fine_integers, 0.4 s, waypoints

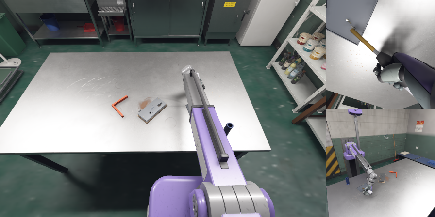R 821 -127 60, 15 -94 -29, 16 32 -94, 0, tips 36 66 101, 19 31 73, 6 29 74, -8 26 69, -20 27 69. Base. Head 1 55. Camera 29 172 894, 57 1 -82, 2 -100 0
82104,-12744,6036,546,23637,-17170,0,3604,6551,10148,1905,3149,7347,584,2888,7390,-789,2601,6864,-2007,2721,6921,0,0,0,171,9603

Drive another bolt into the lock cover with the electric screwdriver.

82452,-12656,4156,533,23706,-17061,0,3390,6991,9872,1978,3048,6452,586,2944,7367,-789,2801,5063,-1714,2717,5017,2,3,0,157,9603
